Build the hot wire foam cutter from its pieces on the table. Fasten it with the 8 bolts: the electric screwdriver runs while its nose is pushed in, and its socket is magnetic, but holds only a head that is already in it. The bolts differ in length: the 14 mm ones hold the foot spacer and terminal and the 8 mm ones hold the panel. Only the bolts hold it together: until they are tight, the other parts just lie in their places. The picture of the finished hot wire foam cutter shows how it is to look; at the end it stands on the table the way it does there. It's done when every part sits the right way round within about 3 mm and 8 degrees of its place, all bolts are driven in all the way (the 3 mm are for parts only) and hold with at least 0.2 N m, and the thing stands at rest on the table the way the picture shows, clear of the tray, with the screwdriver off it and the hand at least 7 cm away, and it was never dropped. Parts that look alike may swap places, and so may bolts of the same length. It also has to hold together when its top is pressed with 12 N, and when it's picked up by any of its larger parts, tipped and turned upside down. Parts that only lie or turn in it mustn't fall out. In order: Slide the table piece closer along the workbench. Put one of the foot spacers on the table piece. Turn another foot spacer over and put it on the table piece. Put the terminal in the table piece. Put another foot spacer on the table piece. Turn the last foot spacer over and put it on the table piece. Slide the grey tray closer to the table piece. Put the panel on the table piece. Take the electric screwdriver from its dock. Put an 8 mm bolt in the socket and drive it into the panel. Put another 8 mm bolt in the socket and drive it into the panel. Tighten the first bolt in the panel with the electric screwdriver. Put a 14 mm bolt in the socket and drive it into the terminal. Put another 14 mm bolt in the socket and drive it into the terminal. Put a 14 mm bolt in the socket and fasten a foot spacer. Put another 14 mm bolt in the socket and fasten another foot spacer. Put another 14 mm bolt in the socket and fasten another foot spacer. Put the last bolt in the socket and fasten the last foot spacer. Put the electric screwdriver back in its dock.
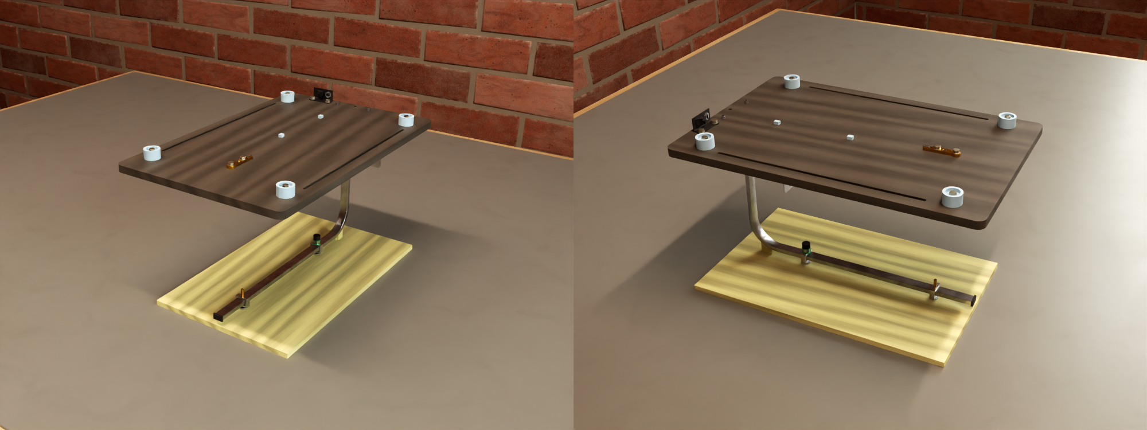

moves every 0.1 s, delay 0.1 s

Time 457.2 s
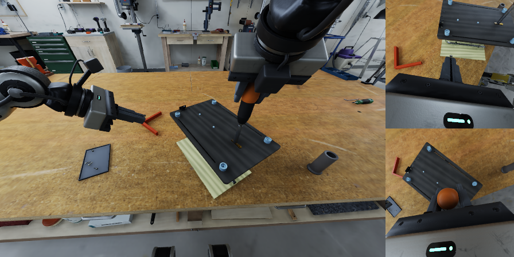C542 R530536314508587549599499484034e597487276 L466558325568561540545508411001e375541257 E498542

L553498502506498484500
L553502502506498484500
L551505502506498484500
L549509502506499484500
L544512503505499485500
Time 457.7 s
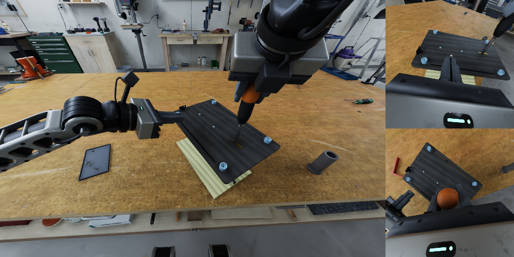C542 R530536314508587549599500484034e597487276 L494558326581534548550504413001e386555270 E498542

L535513503504499488500
L524513502503499492500
L512513501502499496500
L504511500e504508497
Re500499498 L501508500
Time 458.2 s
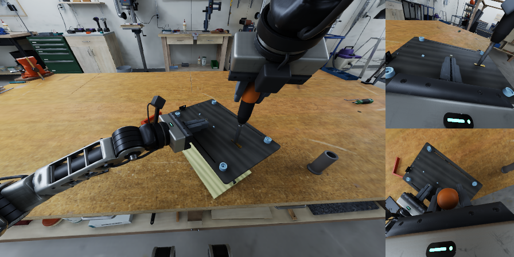C542 R530536314508587549599500484034e597487276 L510564327585515551551500414001e400575271 E498542

L500506501
hold
hold
hold
hold
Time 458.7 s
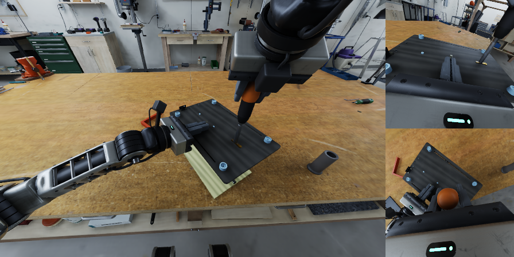C542 R530535314508587549599500484034e597486275 L511565327585514551551500414001e400575271 E498542

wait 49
R500500501
R500496501
R500492501
R500486501
R498482502
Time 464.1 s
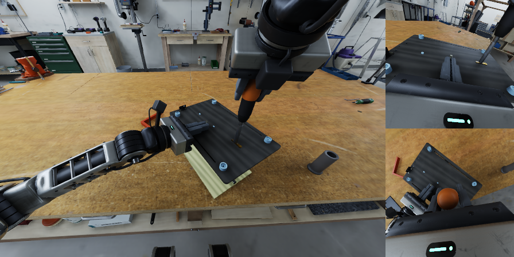C542 R530534314508587548599500484034e597486275 L511565326585514551551500414001e400575270 E498542

R493483505500497500500 L500502500
R482485514500493500500 L500501500
R472487522500490500500 L500499500
R465488528501487500500e474495516 L500497499
R464489528501486500500 L500494499
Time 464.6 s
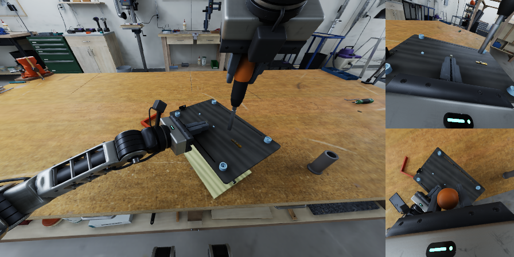C542 R523526320504587549600500493034e591484278 L511565327585515551552500414001e400575271 E498542

R470491523501489500500 L500494499
R479493516500492501500 L500496500
R490496508
hold
R500499500501500500500
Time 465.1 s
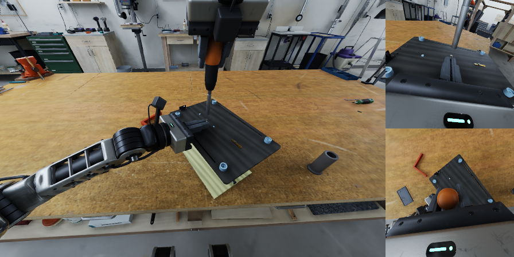C542 R510522330495587549599500510034e582484284 L511563326585515551552500414001e400574271 E498542

hold
hold
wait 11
R500500499
R500503499
R501506499
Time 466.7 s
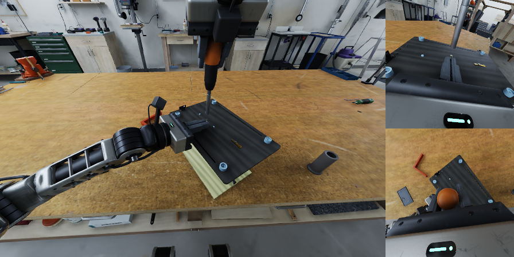C542 R510522330495587549599500510034e582483284 L511563326585515551552500414001e400574271 E498542

R501509499
R500509499
R500507500 L500499500
R500505500
R500504501
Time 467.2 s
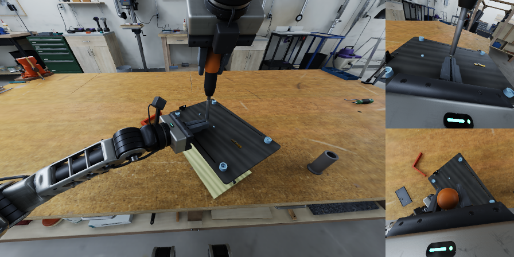C542 R510526330495587549599500510034e582485285 L511563326585515551552500414001e400574271 E498542

hold
R499501500
R498501499
R499500497
R501500497
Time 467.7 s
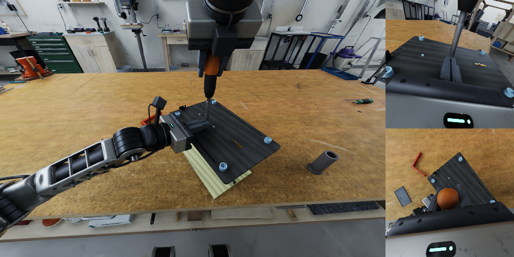C542 R510527330495587549599500510034e582485285 L511564326585516551552500414001e400574271 E498542

R503501499
R503501501
R501501503
R499501503
R499503501
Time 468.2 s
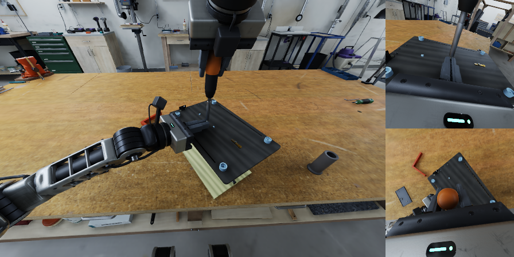C542 R510527330494587549599501510034e583485285 L511563326585516551551500414001e400574272 E498542

R499505499
R500506499
R500506499
R500506500 L500497500502500497500
L501497500503500495500
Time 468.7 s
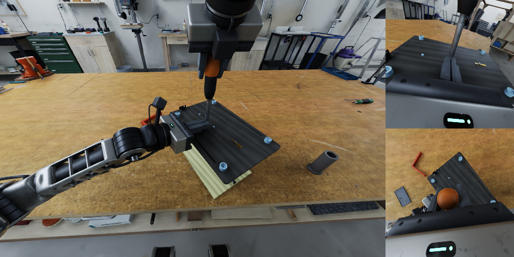C542 R510528330495587550599500510034e583486285 L511564326585516551552500414001e400574272 E498542

L501497500504500493500
L501497500505500492500
L501498500505500492500e506515488
L500498500504500494500
R500500500 L500498500503500496500
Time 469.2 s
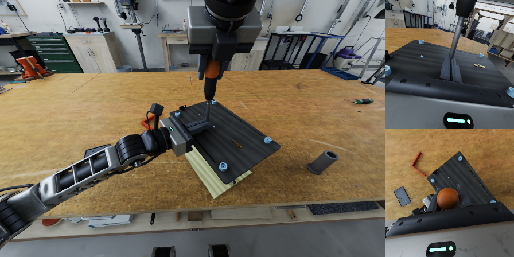C542 R510529330495587549599500510034e583486285 L511563326586504551551500414001e401579267 E498542

R500498500
R500498500
hold
hold
hold
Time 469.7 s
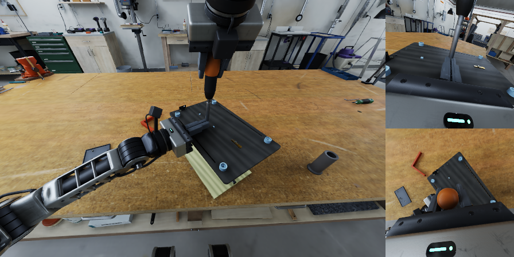C542 R510528330495587549599500510034e583486285 L511563327586500551551500414001e402581266 E498542

hold
hold
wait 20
L500500500500500500514
L500500500500500500510
hold
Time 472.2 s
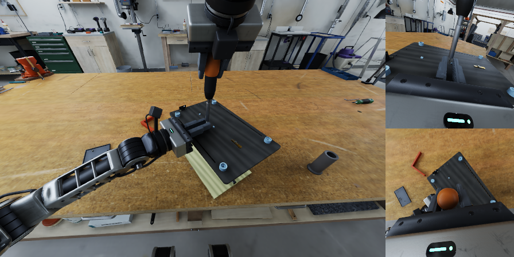C542 R510528330495587549599500510034e583486285 L511563327586500551551500414015e402581266 E498542

hold
R500498499
R500495499e499496497 L496500497e498502495
R501491499 L491500494
R505489495500502500500 L481498492500500503500e483492489
R511489489500504500500 L471495492500500507500
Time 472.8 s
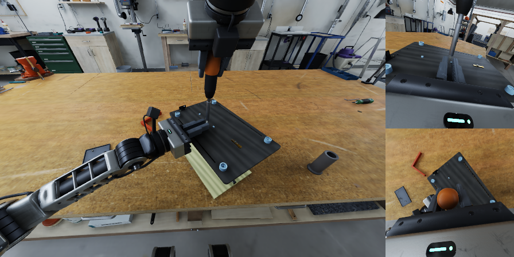C542 R510527330495587549599500510034e583485284 L509563325586500551551500414011e401581264 E498542

R521495480500507500500 L462492493499501513500
R531503472500510500500 L457489495499501518500
R536508468500512500500 L453491498499502521500
R536509467499512500500e526500478 L450494500498502522500
R529507473499510499500 L446498500498503522500
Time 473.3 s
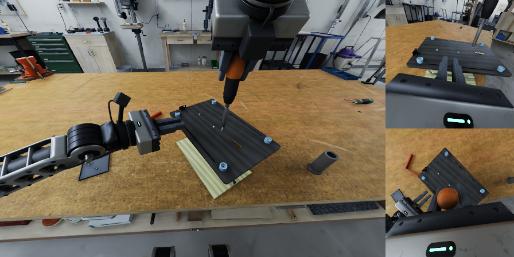C542 R523526319502587550600500496034e592484277 L489559322584522550548512413011e381556260 E498542

R521505481500508499500 L446502496498504522503
R512503489 L446504496498505522500
L446504497497506522500
L445504497497507521495
L444504496496507521500
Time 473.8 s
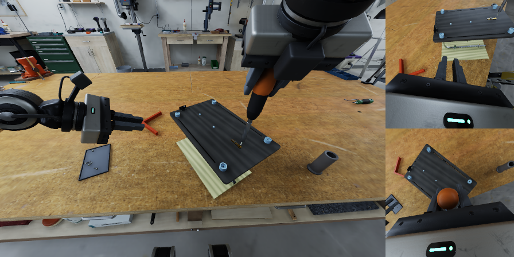C542 R532529310508587549599500484034e599485271 L460560321571556543535526410014e371537246 E498542

L444505496496507521500
R500499500 L445505497496508522504
L449513497495508521500
L455522497494509521500
L462534497494509521500
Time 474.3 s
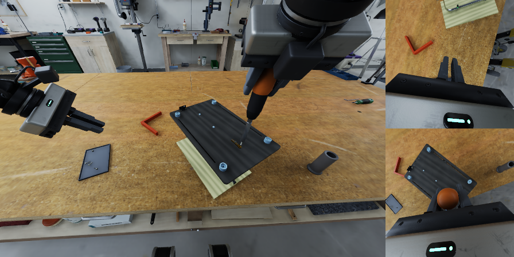C542 R532529310508587549599499485034e599485271 L432563319550581530511528405008e370533240 E498542

L468543497494509520500
L471549496493509520500
L473550497492510519500
L474548497492510518500
L475545497492510517500
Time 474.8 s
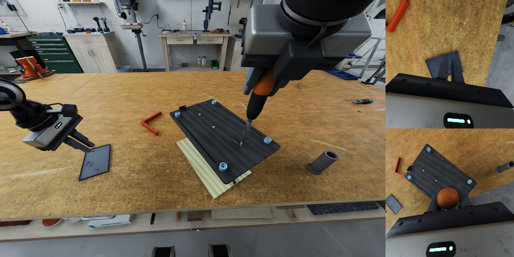C542 R532529310508587549599500485034e599485271 L414585317522597512485516402008e371537245 E498542

L479536498493508515500
L485526499495505511500e504505511
L492514499497503506500
L497505500
hold
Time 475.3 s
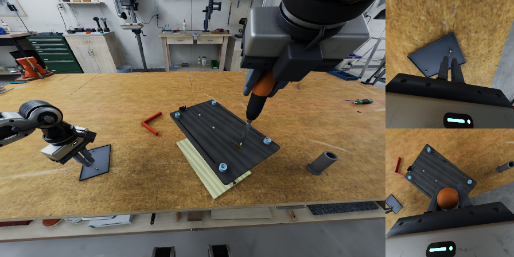C542 R532530310508587549599500485034e599485271 L405602316500600500471500404008e373542251 E498542

hold
hold
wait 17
R500500500 L500502500
R500502499 L499507500
R499503498 L499512500
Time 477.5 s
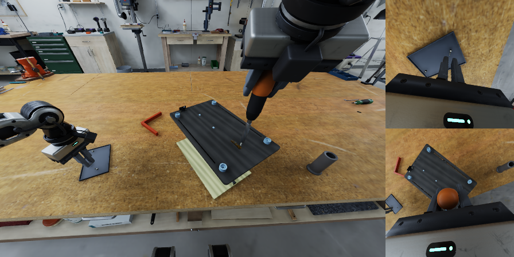C542 R532530310508587549599499485034e599485271 L405603316500600500471500404008e373542251 E498542

R499504499 L499515501
R500504500 L500515501
R500504500 L500512500
R500503500 L500509500
L500507500
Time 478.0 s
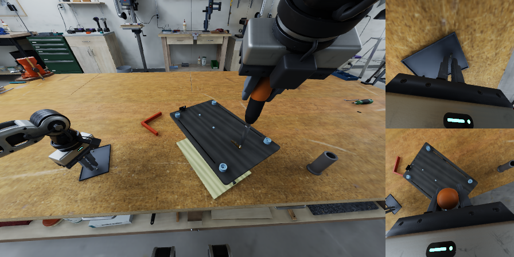C542 R532532310508587549599500485034e599485272 L405610316500600500471500404008e374544252 E498542

L500505500
hold
L500500500500500500491
hold
hold
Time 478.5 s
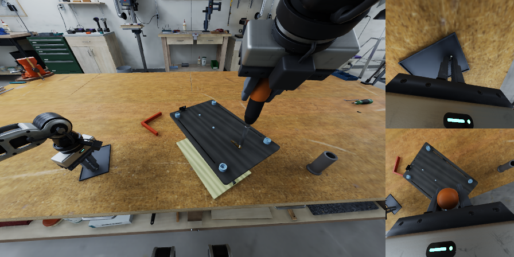C542 R532532310508587549599500485034e599485272 L405612316500600500471500404004e374544252 E498542

hold
hold
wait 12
R501501501
R501500502
R502500503
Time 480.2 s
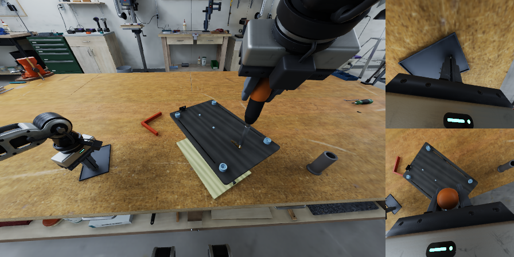C542 R532532310508587549599500485034e599486272 L405612316500600500471500404001e374544252 E498542

R502501502500501500500
R501500501
hold
hold
hold
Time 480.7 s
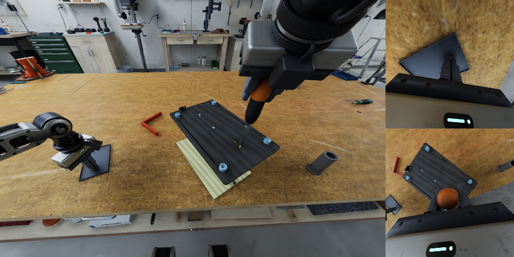C542 R533533311508587549599500484034e600486272 L405612316500600500471500404001e374544252 E498542

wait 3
R500500500
R499501499
R499503499
R499504499
R500504499
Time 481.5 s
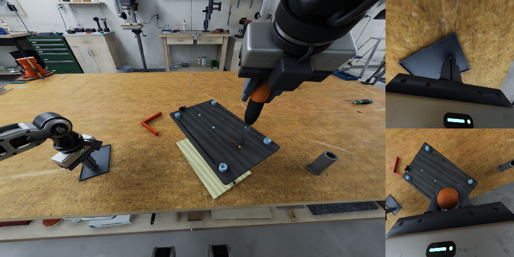C542 R532533310508587549599500484034e599486272 L405612316500600500471500404001e374544252 E498542

hold
hold
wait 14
R500501500
R500503500
R500505500
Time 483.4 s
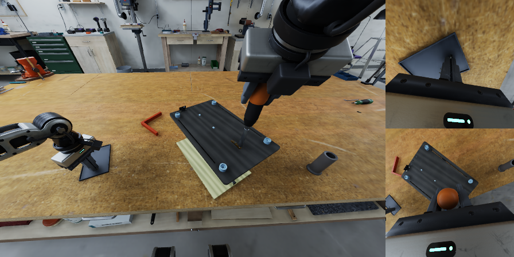C542 R532534310508587549599500484034e599486273 L405612316500600500471500404001e374544252 E498542

R500506500 L500501500
R500505500
hold
R500504501
hold
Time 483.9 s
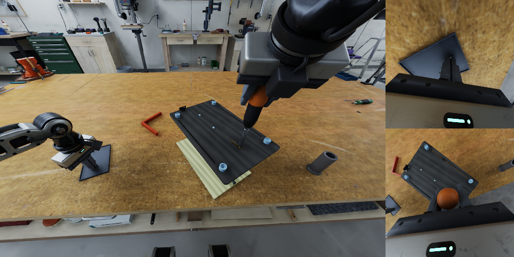C542 R532535310508587549599500484034e599487273 L405612316500600500471500404001e374544252 E498542

hold
hold
hold
hold
hold
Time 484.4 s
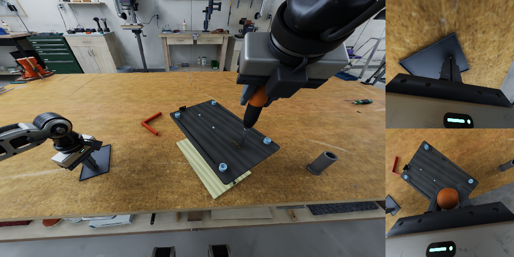C542 R532535310508587549599500484034e599487273 L405612316500600500471500404001e374544252 E498542

hold
hold
L500498500
R500504500 L500493500
L503485501501499498500
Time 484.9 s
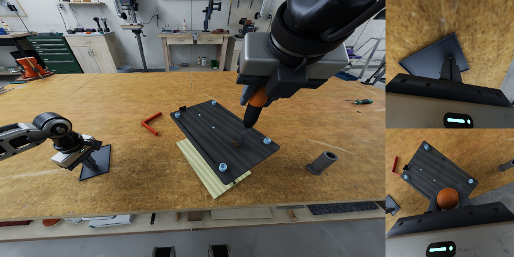C542 R532535310508587549599500484034e599487273 L405611316500600500471500404001e374544252 E498542

R500504500 L509478502503497496500
L521475504505493490500
L536475505508489484500
R500504501 L546475506510487478500
L551475506510486475500
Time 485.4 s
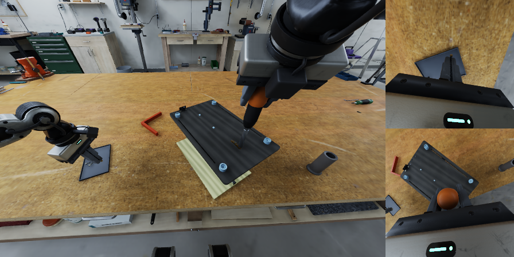C542 R532536310508587549599500484034e599487273 L416599318517598510484513402001e373542249 E498542

L552474507509485473500
L553472507508485472500
R500504500 L553471507506486471500
L553471506505488470500
L552471506505489470500
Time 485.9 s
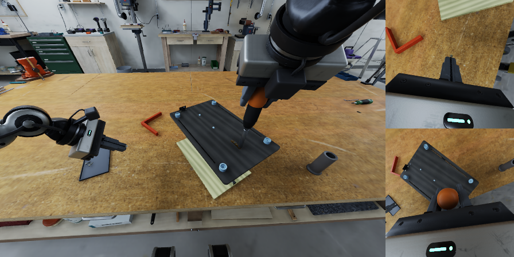C542 R532536310508587549599500484034e599487273 L444585321556576533521526406001e371540244 E498542

L550471506504489470500
R500504501 L550470505503491469500e503508509
L550470505502492468500
L547473505502494472500
L544479503501496477500
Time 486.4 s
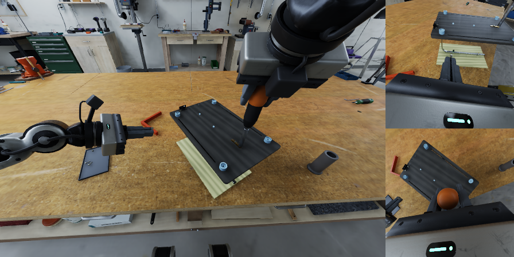C542 R532535310508587549599500484034e599487273 L470568324580535548548510413001e373543248 E498542

L543484502501498482500e517535522
R500504500 L547490502500500489500e529556522
L548495503500499494500
L548498505
L547500505
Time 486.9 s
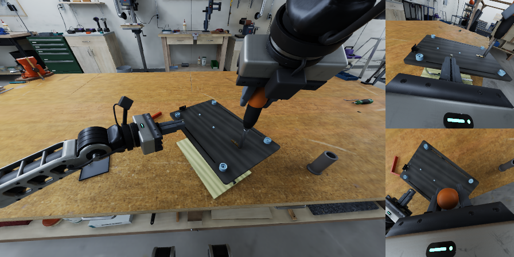C542 R532536310508587549599500484034e599487273 L495562325585515550551500414001e385566260 E498542

R500504501 L539502504
L529505502e529519513
L516508501
L506509501
L501508501
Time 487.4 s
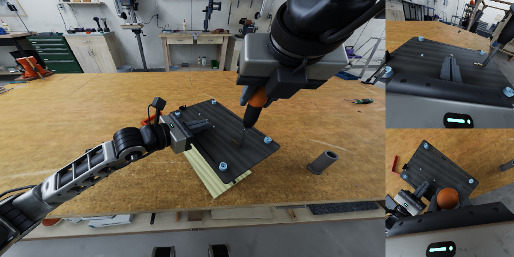C542 R532536310508587549599500484034e599487273 L511564326585515551551500414001e404581268 E498542

L500506501
hold
hold
hold
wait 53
R500501500
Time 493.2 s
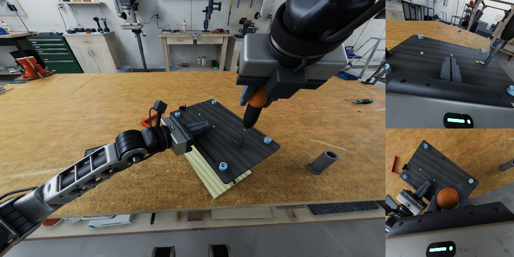C542 R532536310508587549599500484034e599487273 L511565326585515551551500414001e404581267 E498542

R500499500
R500495500
R500490501
R499485501e499494495
R498484501500499500500
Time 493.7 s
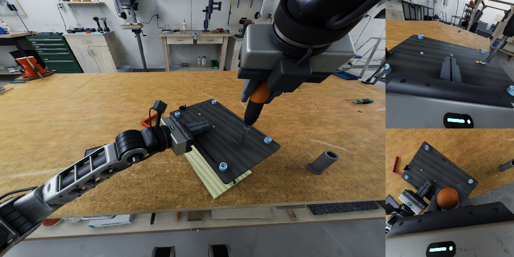C542 R532533310508587549599500484034e599486273 L511565326585515551551500414001e404581267 E498542

R493485507500497500500 L500501500
R486487514500495500500 L500499500
R476489522500492500500 L500497500
R468489528500489500500 L500494500
R465490530500488500500 L499494500
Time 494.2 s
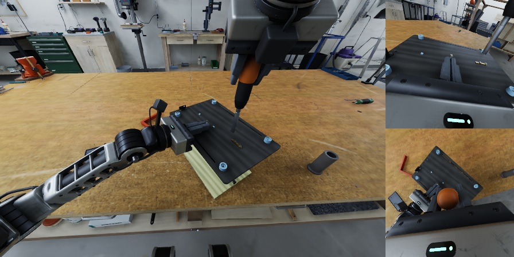C542 R525526318504587549600500493034e594484275 L511565326585515551551500414001e404581268 E498542

R465491530501489500500e473497516 L499496500
R472493524501491501500 L500498500
R480494517501493501500
R490496510
hold
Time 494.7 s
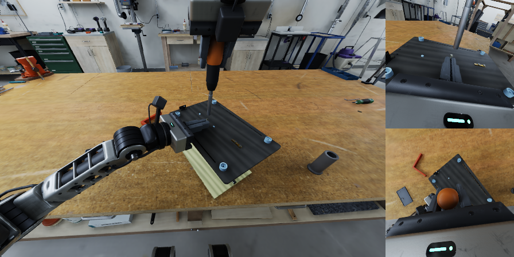C542 R510522330495587549600500510034e582483283 L511563326585515551551500414001e404581268 E498542

R499499500
hold
hold
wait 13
R502503499
R503506498
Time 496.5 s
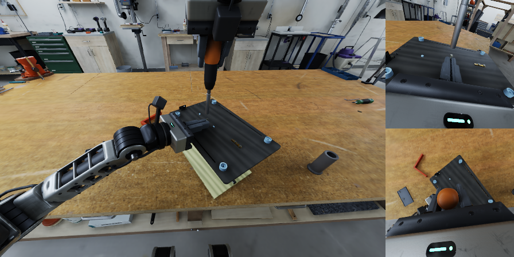C542 R510522331495587549600500510034e581483284 L511563326585515551551500414001e404581268 E498542

R502508499
R501508499
R500507500
R500505500
R500503501
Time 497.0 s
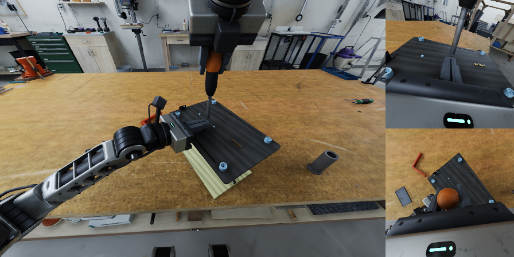C542 R511526330495587549600500510034e583485284 L511563326585515551551500414001e404581268 E498542

R500501501
R499500500
R498500498
R499500497
R501500497
